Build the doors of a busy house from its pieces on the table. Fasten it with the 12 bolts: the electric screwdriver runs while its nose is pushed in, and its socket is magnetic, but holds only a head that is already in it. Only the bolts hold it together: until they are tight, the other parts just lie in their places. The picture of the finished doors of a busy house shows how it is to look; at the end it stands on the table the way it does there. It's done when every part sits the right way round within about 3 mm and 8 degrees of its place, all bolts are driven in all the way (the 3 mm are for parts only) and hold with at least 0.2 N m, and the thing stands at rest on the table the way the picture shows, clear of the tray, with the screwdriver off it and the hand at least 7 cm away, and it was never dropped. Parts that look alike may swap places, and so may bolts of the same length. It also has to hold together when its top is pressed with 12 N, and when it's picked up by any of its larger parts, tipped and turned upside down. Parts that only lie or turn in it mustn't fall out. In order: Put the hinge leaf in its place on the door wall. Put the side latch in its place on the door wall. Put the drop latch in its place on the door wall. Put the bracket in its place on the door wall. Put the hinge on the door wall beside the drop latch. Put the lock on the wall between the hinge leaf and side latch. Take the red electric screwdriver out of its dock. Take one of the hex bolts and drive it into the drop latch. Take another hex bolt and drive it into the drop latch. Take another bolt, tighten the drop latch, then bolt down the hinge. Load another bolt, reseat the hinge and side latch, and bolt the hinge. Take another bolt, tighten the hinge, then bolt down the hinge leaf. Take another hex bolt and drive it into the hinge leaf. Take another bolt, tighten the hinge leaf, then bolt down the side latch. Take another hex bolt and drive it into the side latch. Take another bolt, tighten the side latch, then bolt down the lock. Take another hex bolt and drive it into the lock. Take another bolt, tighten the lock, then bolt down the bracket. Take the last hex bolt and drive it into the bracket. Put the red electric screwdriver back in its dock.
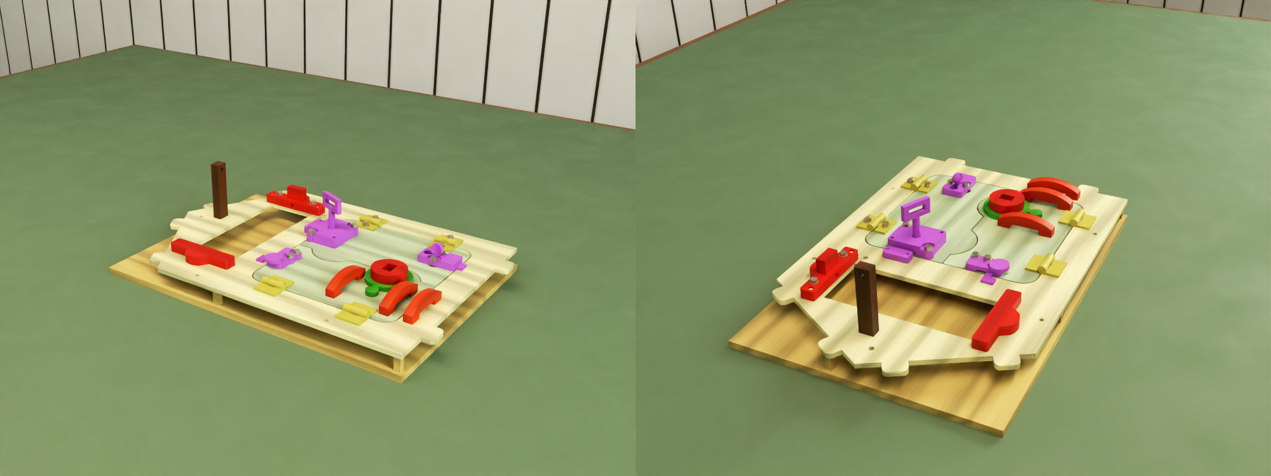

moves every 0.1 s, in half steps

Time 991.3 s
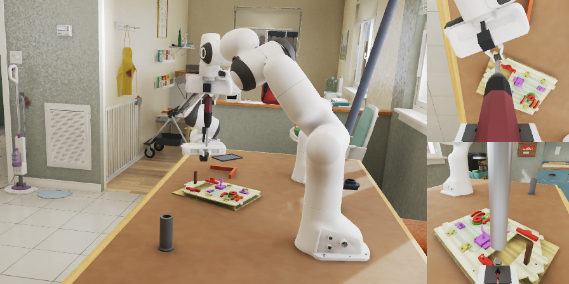C513 R498616702519510402402500481002e561516763 L497559703500600501598500481035e539510590

L502502498
L502510496
L502512496
L500512498
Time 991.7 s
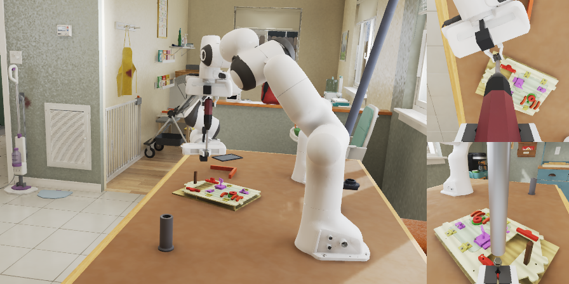C513 R498616702518510402402500481002e561516763 L497562702500600500598500482035e539510589

L502508500
R500498500 L500508498
L500504500
L500502500
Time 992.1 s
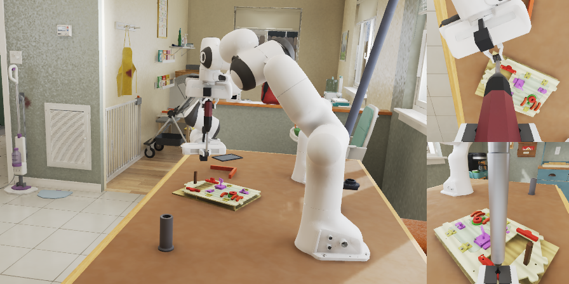C513 R498616702519510402402500481002e561516763 L497563702500600501598500482035e538510589

L500502500
L500502498
L500502498
L500502500
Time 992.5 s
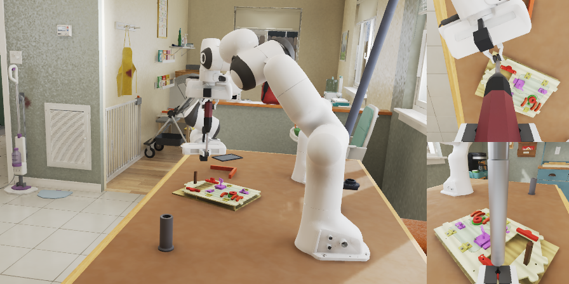C513 R498616703518510402402500481002e561516763 L497564702500600501598501481035e538510589

L500504500
L500506500
L500506500
L500508500
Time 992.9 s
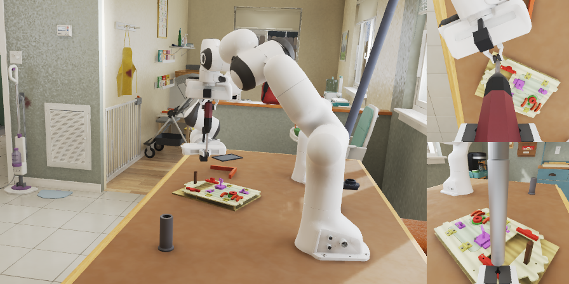C513 R498616703518510402402500481002e561516763 L497565702500600501598500481035e538510589

L500510500
L500510500
L500510500
L498512500
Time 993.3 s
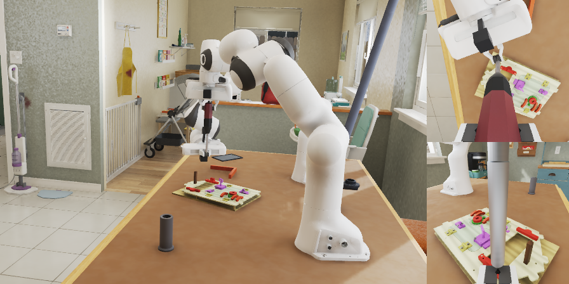C513 R498616703518510402402500481002e561516763 L498565702499600501598501482035e538510589

L500510498
hold
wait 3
L500510498
L500506498
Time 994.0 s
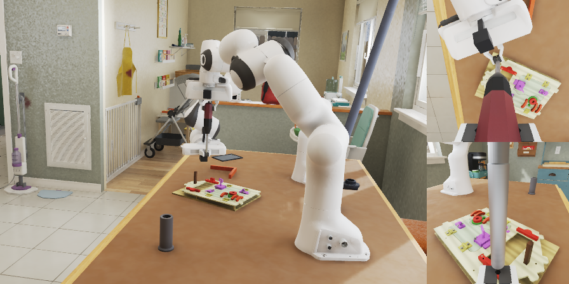C513 R498616702519510402402500481002e561516763 L498566702499600501598501481035e538510588

L500502498
L500500498
L502500498
L502500498
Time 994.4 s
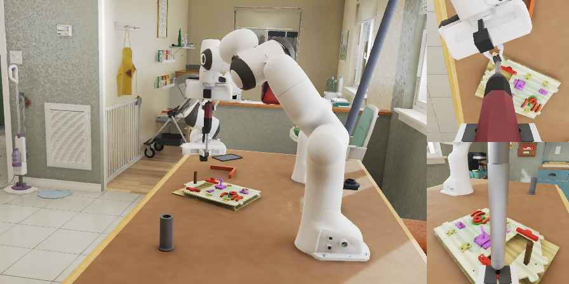C513 R498616702519510402402500481002e561516763 L498565702499600501598501482035e538509588

hold
L500502500
hold
hold
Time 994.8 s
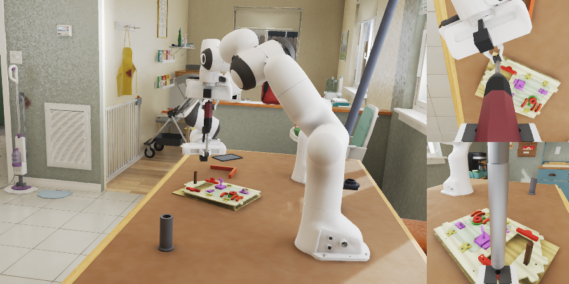C513 R498616702519510402402500481002e561516763 L498565702499600501598501481035e538509588

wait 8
L500498498
L500494498
L500492498
L500490498
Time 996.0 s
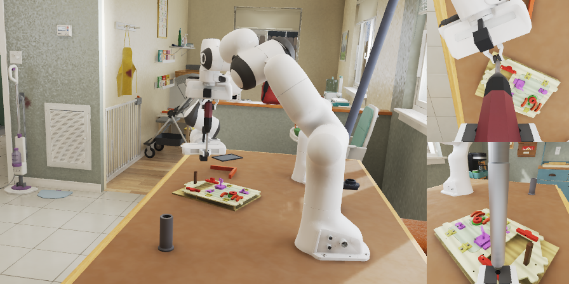C513 R498616702519510402402500481002e561516763 L497564701500600501598500481035e539509588

L500488502
R500502500 L498484504
L498480504
L496478504
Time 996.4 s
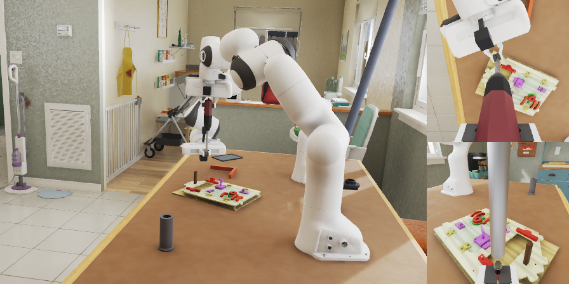C513 R498616702518510402402500481002e561516763 L497562702500600500598500481035e539510589

L498478504
L500484504
hold
L500496500
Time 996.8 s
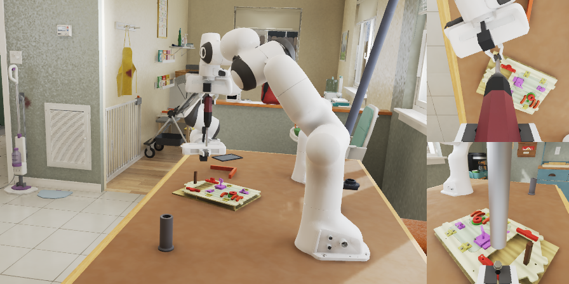C513 R498616702519510402402500481002e561516763 L497559703500600501598500481035e539510590

hold
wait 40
R500500500502500500500
R502500500506500500500
R502500502512500502500
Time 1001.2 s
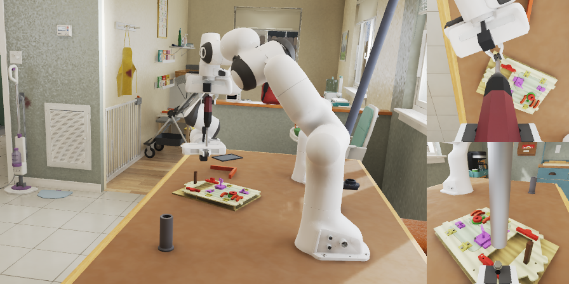C513 R498616703518512402402500481002e561515762 L497559703500600501598500481035e539510590

R500500502518500504500
R498500502520500504500
R500500502518500502500
R500500502514500502500
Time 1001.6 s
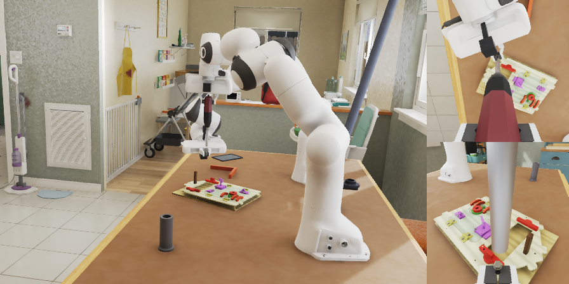C513 R498616703518524405402501482002e564510758 L497559703500600500598500481035e539510590

R498500502512500504500
R500500500510500502500
R500500500508500500500
hold
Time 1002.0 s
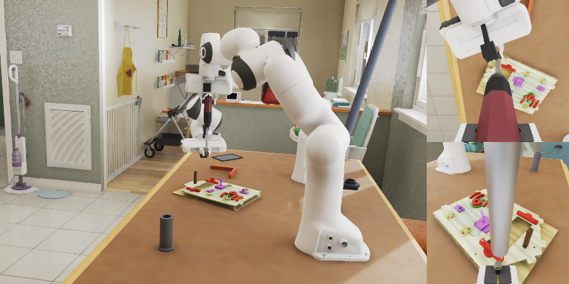C513 R498616703518532407402501482002e565507756 L497559703500600501598500481035e539510590

R498500500502500502500
hold
R500500500500500500500
hold
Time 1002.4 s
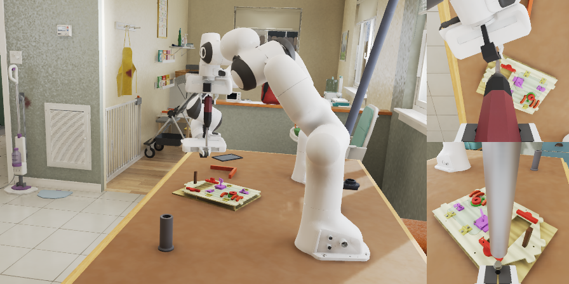C513 R498616703517533407402500482002e565507755 L497559703500600501598500481035e539510590

hold
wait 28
L500498500
L500506500
L502514498
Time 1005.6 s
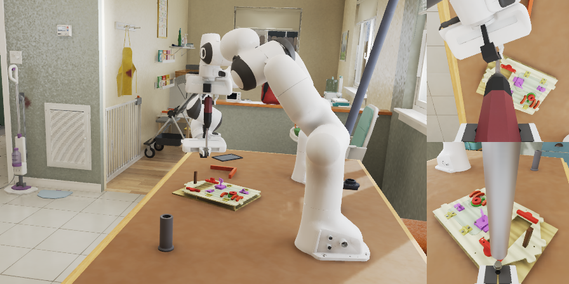C513 R498616703517533407402500482002e565507756 L497560703500600500598500481035e539510590

L502518498e490504494
L502514500
L500512500
R500498500 L500506500
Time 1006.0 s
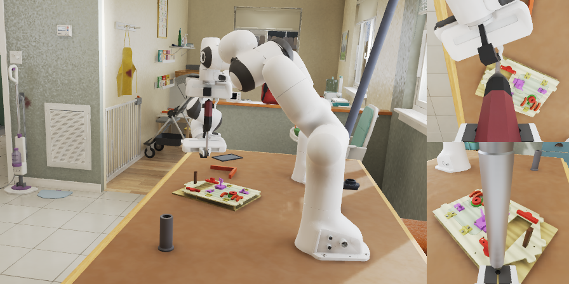C513 R498616703517533407402500482002e565507756 L497563702500600500598500481035e538511589

L500504498
L500502500
L500502502
hold
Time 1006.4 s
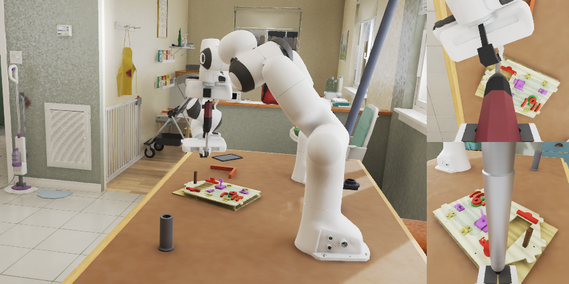C513 R498616703517533407402500482002e565507755 L497565702500600501598500482035e538511589

L500502500
L500504498
L500506498
L500506498
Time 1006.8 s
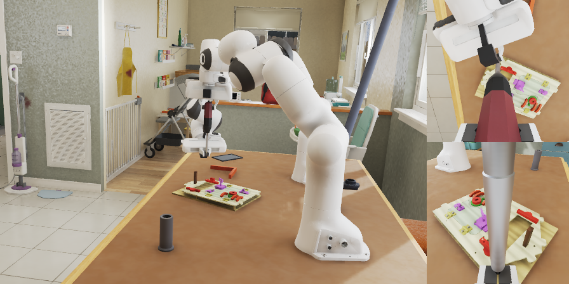C513 R498616703517533407402500482002e565507756 L497565702500600501598500481035e538511589

L498508498
L498508498
L498508498
L500508500
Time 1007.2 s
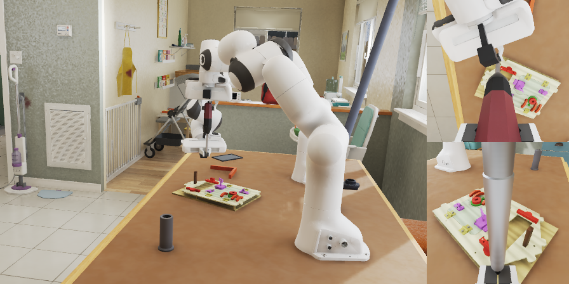C513 R498617703517533407402500482001e565507755 L497566702500600501598500481035e537511589

L500508500
L498508500
hold
L500506500
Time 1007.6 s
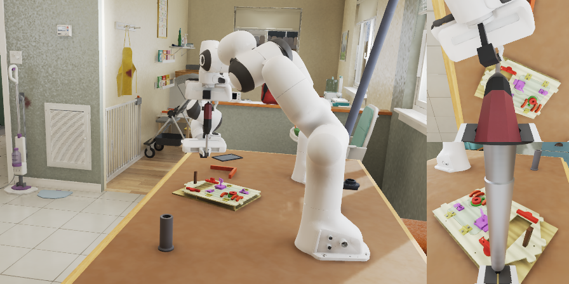C513 R498617703517533407402500482002e565507756 L497566702500600500598500482035e537511589

hold
hold
hold
hold
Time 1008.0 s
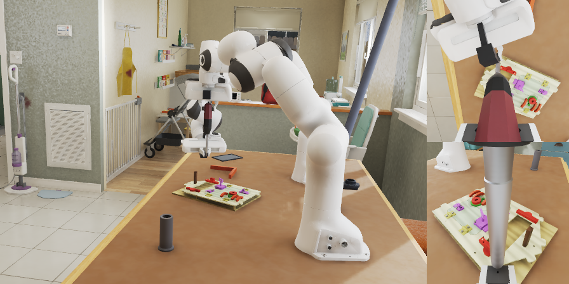C513 R498617703517533407402500482000e565507756 L497566702500600500598500482035e537511589

L500502502
L500498502
R500498500 L500496502
L500496502
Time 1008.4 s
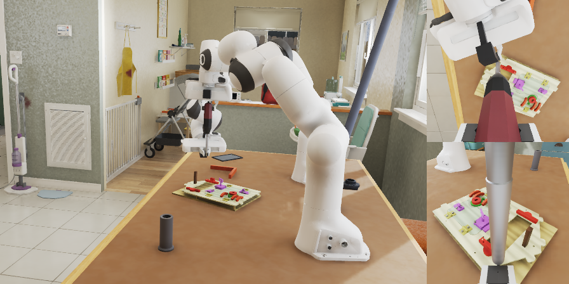C513 R498616704517533407402500482000e565507756 L497566702500600499598500482035e537511589

L500498500500500500500
hold
hold
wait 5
L500500500502500500500
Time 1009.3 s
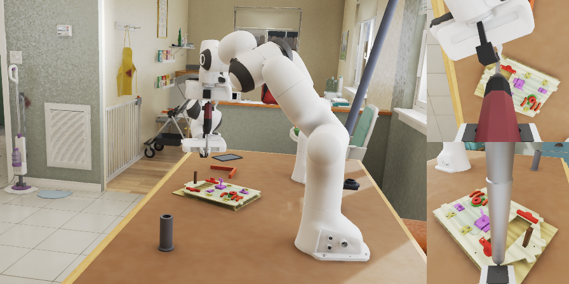C513 R498616703517533407402500482000e565507756 L497566702500600499598500482035e537511589

L500502500
L500502502502500500500
L500502502
L498504502
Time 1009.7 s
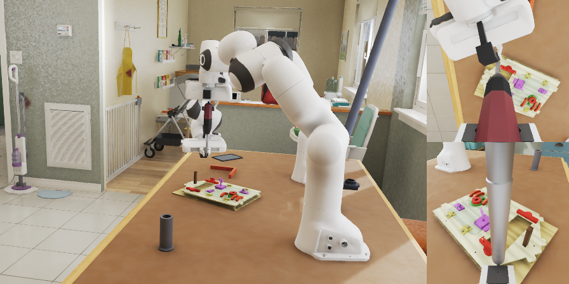C513 R498616704517533407402500482000e565507756 L497566702500600499598500482035e537511589

hold
L500506502
L502504500
L502504500
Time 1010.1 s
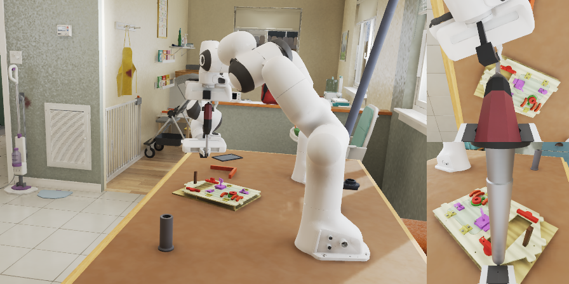C513 R498617704517533407402500482000e565507756 L497566702500600499598500482035e537511589

L502504502
hold
hold
L500502502504500500500
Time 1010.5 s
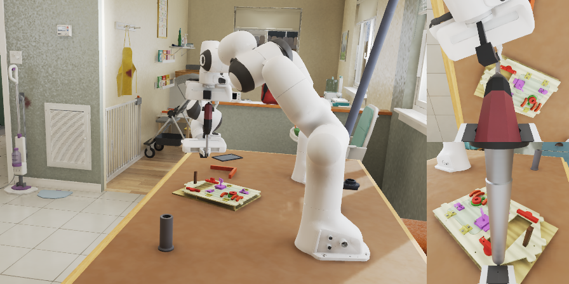C513 R498617704517533407402500482000e565507756 L497566702500600499598500482035e537511589

L500496500
L500494500
L500494502
L500494502
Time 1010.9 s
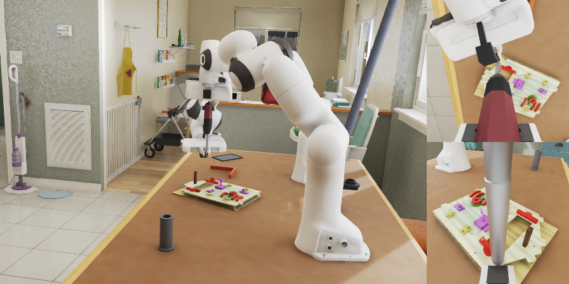C513 R498616703517533407402500482000e565507756 L498566702500600500598500482035e538511589

R500500500
hold
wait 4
R500502504500500500514 L500492502
R496502518500500500512 L498482502
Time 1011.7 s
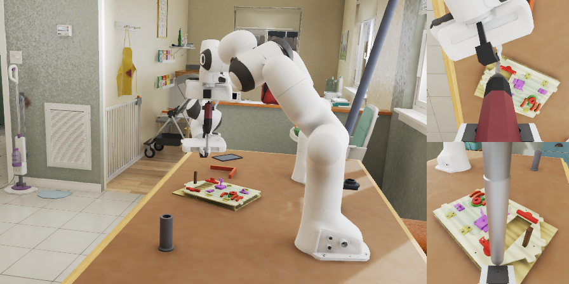C513 R498616704517533407402500482002e565507756 L498565702500600500598500482035e538510589

R494502530 L498474502
R494502534 L498472500
R496504532 L500478502
R496502530 L500482500
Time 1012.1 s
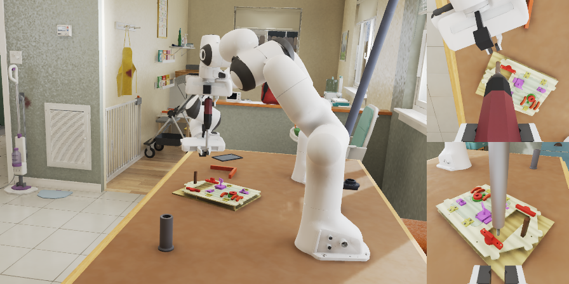C513 R496617711517533407402500482012e565508758 L497560702500600501598500482035e539510589

R498502524 L500488500
R496502518
R496502512
R498500506 L500498500
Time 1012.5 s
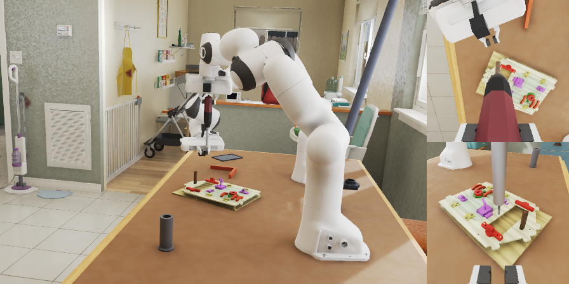C513 R496617715517533407402500482012e565509759 L497559702500600501598500482035e539510590

hold
hold
hold
hold
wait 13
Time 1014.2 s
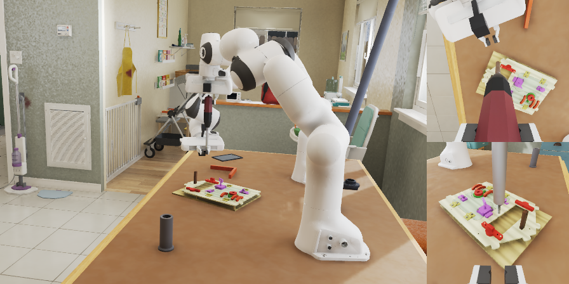C513 R496617715517533407402500482012e565509760 L497559702500600501598500482035e539510590

hold
hold
hold
hold
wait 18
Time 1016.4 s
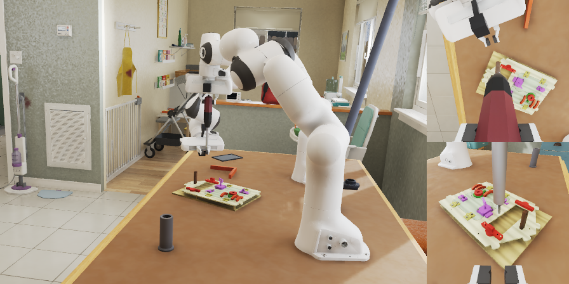C513 R496617715517533407402500482012e565509760 L497559702500600501598500482035e539510590

hold
hold
R500500504502500502497
R504502510504498506500
R508504522508496514506
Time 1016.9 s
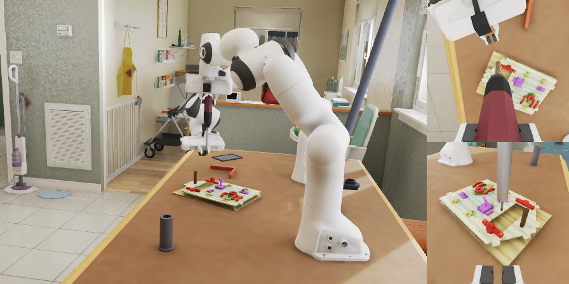C513 R496618716517535408402497481008e565509759 L497559702500600501598500482035e539510590

R512508538512494520500
R518510552514490528500
R524514566518484534500
R526514578524480540500
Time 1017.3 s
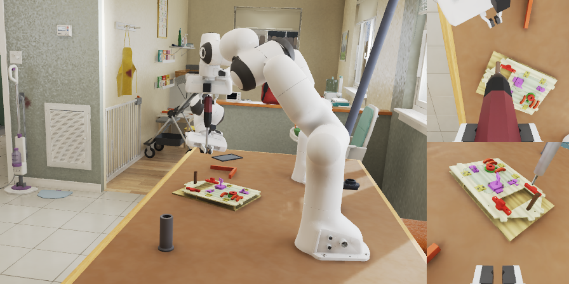C513 R500620727516547413406481472008e569505759 L497559702500600501598500482035e539510590

R526514590528476542500
R528514594530472544500
R530516594530468544500
R532518594530466542500
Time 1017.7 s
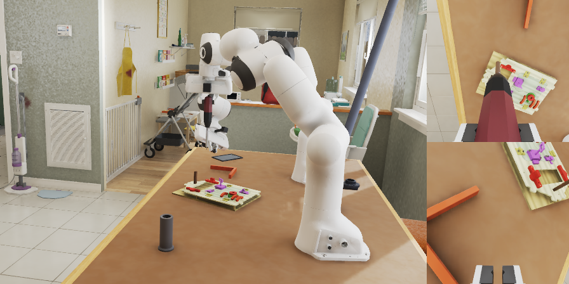C513 R506623749512571430428458445008e576500758 L497559702500600501598500482035e539510590

R536520594532464538500
R536518596534462536500
R532518594534460534500
R532518594532458530500
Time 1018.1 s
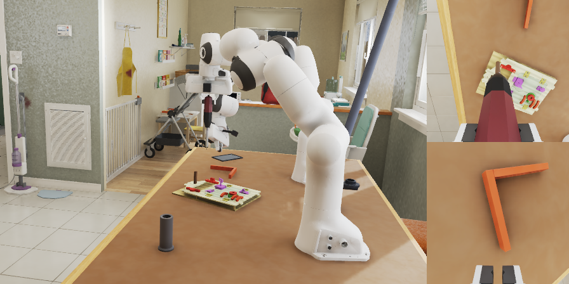C513 R514627770508587452460458418008e582496757 L497559702500600501598500482035e539510590

R532518590534456526500
R534516592534456524500
R534516590534456522500
R532516586534458518500
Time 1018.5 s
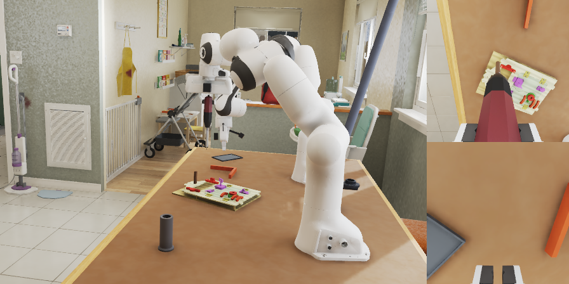C513 R521631790503597476497476403008e585495757 L497559702500600501598500482035e539510590

R528514572530460514500
R524512562528464510500
R518510550526468508500
R514512540520474506500
